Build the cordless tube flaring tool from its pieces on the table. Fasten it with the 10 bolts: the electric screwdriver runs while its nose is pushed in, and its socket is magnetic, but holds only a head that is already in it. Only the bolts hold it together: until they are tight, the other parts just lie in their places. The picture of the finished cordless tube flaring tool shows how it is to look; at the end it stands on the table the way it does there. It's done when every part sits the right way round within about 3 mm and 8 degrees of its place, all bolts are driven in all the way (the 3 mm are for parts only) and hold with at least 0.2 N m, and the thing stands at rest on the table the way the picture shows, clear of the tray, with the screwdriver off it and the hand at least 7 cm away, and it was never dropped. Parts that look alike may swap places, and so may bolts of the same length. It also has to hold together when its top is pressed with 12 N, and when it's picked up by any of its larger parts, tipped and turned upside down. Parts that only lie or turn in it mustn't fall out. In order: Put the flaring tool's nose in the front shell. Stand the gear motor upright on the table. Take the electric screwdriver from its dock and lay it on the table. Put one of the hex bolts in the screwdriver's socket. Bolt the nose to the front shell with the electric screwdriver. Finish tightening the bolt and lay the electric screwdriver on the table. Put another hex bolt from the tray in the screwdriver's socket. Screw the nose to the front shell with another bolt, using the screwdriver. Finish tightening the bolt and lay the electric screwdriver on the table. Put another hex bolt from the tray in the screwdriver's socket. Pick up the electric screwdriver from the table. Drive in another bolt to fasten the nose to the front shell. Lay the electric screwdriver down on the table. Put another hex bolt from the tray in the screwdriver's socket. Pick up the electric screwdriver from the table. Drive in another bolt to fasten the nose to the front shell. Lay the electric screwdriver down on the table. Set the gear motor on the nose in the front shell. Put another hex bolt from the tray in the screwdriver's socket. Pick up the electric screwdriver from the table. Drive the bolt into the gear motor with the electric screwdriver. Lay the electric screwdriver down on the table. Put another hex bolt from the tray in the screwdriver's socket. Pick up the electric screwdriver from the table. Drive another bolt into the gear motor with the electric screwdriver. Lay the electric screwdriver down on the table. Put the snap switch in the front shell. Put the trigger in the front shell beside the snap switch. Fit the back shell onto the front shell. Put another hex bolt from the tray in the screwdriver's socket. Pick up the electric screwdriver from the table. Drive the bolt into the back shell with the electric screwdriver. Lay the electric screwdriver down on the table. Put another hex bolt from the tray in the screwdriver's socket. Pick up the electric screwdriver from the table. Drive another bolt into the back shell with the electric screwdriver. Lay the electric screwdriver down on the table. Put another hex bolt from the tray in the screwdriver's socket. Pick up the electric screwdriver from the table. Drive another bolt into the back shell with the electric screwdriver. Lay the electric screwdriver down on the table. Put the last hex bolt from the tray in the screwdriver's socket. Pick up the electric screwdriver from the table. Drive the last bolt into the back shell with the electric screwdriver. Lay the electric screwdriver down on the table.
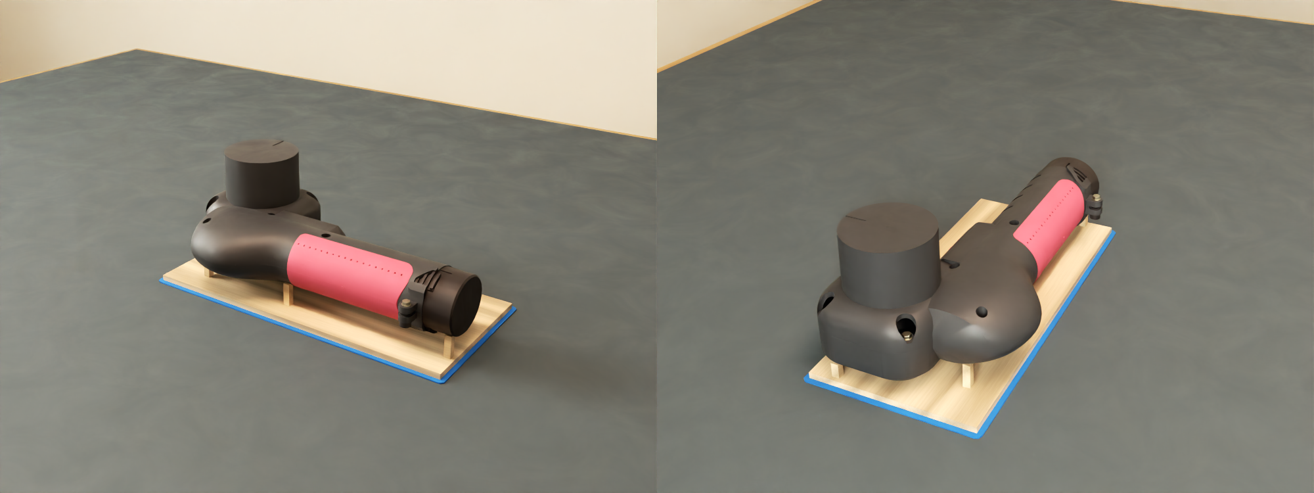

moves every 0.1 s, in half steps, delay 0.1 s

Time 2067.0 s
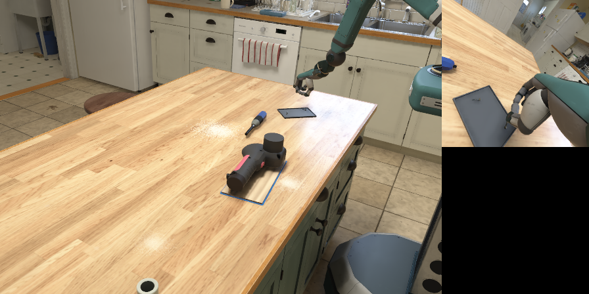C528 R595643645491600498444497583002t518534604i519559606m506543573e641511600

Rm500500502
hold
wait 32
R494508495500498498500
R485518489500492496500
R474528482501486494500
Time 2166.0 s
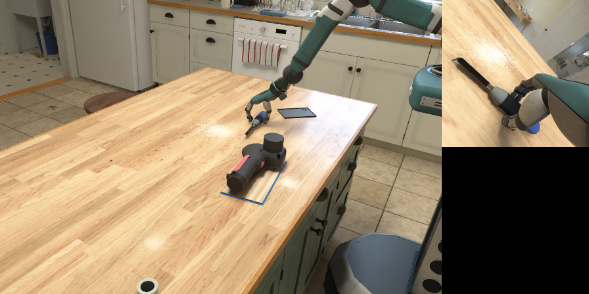C528 R546656607501600502408500538041t515520625i524576626m506577625e615528579

Rt500498500i500494500m500495500
Ri500495500m500495500
Ri500496500
Rm500495500
Ri500500499m500495500
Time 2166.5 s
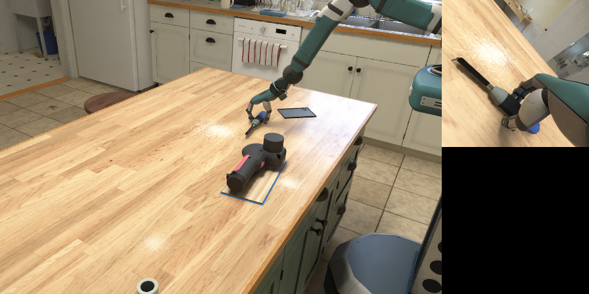C528 R546656607501600502408500538037t515517624i524570625m506570625e615528579

Rt500501500i500499500m501500500
R502500500500500500500t501508499i500497500m500498499
Rt501518496i499492498m500493497
Rt502527492i498487496m499488495
Rt502526492i498486496m499487495
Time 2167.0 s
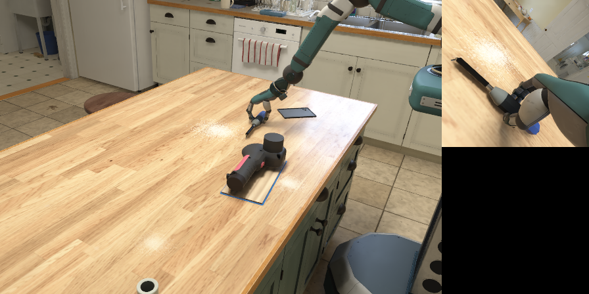C528 R546656607501600503408500538028t515525623i524568625m507568625e615528579

Rt503526492i498484496m499485495
hold
R500500500
hold
hold
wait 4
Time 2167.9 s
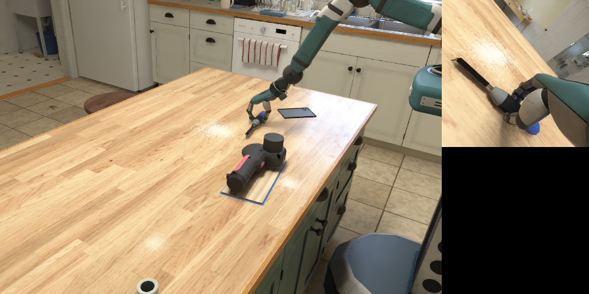C528 R546656607501600503408500538026t515526624i523567625m506567625e615528579

hold
R502500502
R511498515500504500500
R521494530500508500500
R523472540498510502500t502527491
R514452541498512502500m499487495
R507474531498508502500
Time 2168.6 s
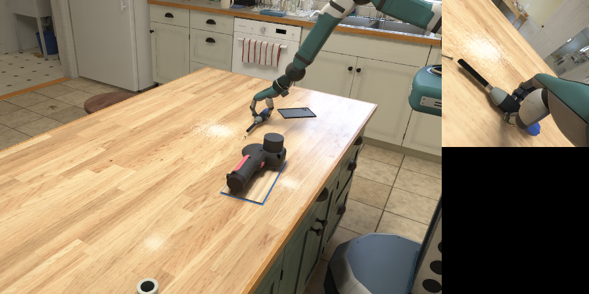C528 R550652614500600501410500545026t516525624i523567625m506566625e618524582

R504518518500504500500
R503536508
R502524504
Rt501527491
hold
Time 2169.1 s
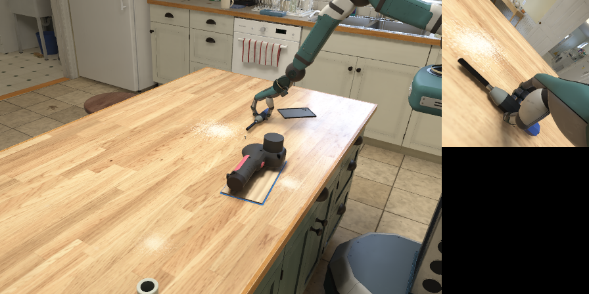C528 R550656616500600501411500546026t516525624i523567625m506566625e617528584

R500500500
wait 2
Rt501526492i499486496m500488495
R500502500t500513497i500493498m500494498
Rt500499500i500501500m499500500
Rt500498500i499503500m500502500
Rt500496500i499504500m500504500
Rt500489500i500512500m500512500
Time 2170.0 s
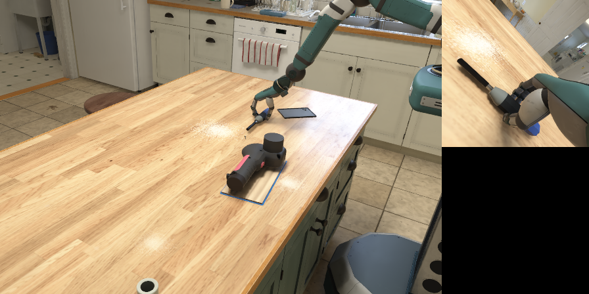C528 R550656616500600501411500546030t515523624i523568625m506568625e617528584

Rt500486500i501514500m500517500
Rt500490500m500512500
hold
hold
hold
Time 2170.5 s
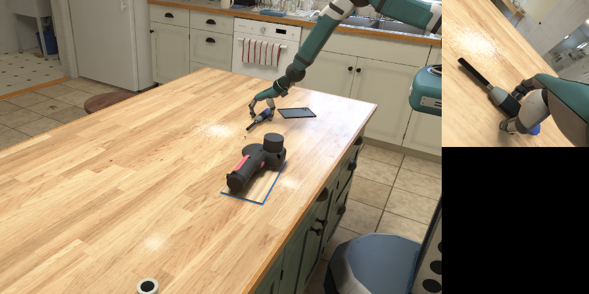C528 R550657616500600501411500546059t515510624i524583625m506584625e617528584

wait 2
R500482500
R498454500
R498444498
R500452498
R500472500
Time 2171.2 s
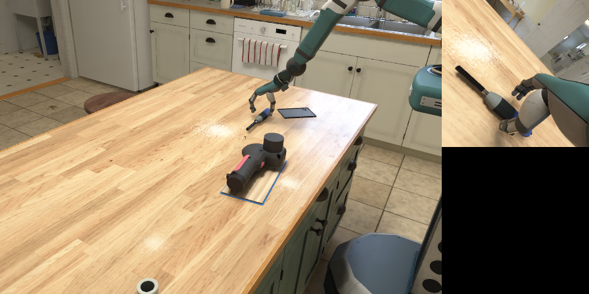C528 R550649616500600501411499546059t515510624i524583625m506584625e619523583

hold
hold
hold
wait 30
Ri500501500m500499500
Rt500496501i498506501m500489496
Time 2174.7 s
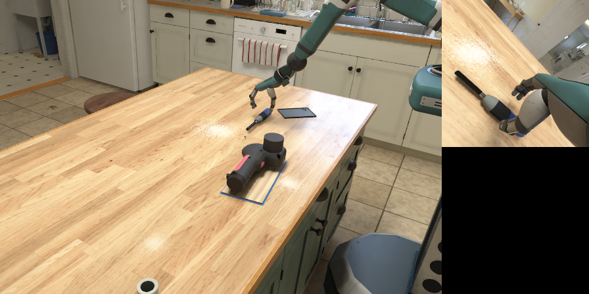C528 R550646616500600501411500546059t515510624i524584625m506584625e620520582

Rt500488501i496514501m499470482
Rt500482500i494518499m499464464
Rt500483498i494514497m500473459
Ri495508498m501488469
hold
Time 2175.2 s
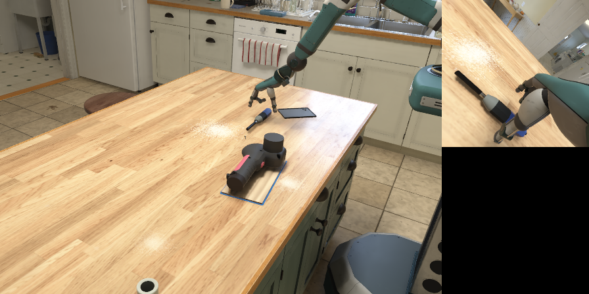C528 R550646616500600501411500546069t515490624i516604624m505544581e620520582

Rm501500493
Rt500499500
hold
R500498498t500508502i500492502
R489490487500498500500t500515501i500483499
R477484470498496502500t500513501i500484498
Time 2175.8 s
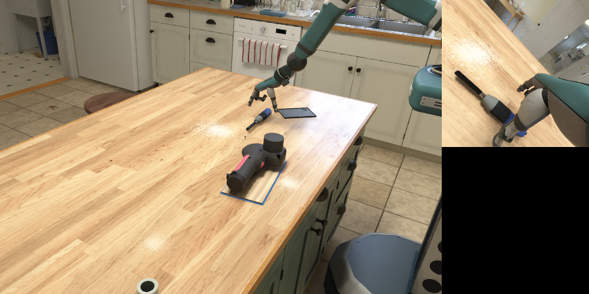C528 R550646616500600501411500546070t515489623i515604624m506544574e620520582

R462490448498494504500t500510498i500488492
R452504433496494504500t500508493i501488484
R440512424493494505500t501512485i501489486
R435514422493494505500t501510484i501491491
R439514420493494505500t501511488i501491497
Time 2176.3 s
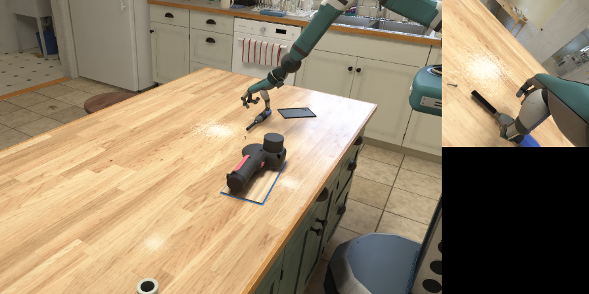C528 R538645601497600497409498541033t516512615i516576609m506544574e615523573

R447516421493494505500t501511495i502488500
R454516432495494506500t501510498i501490500
R463518446498494504500t501510500i501495500
R473516461498496504500i500497500
R480514472498496502500t500505500
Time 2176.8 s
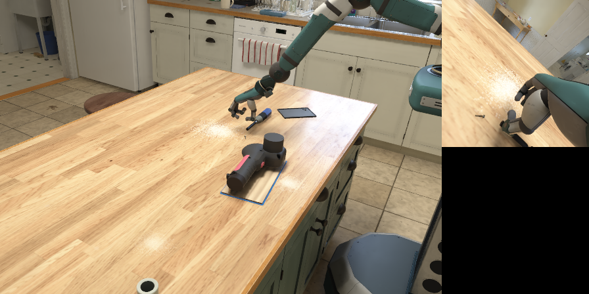C528 R527649585494600493407497537013t517526606i518564608m506544574e610529567

R489508485t499498499i500495499
Rt500505496i502490495m500500497
Rt501511494i503486492
Rt501510496i501492495m500500497
Rt500498503i498509504m500500502
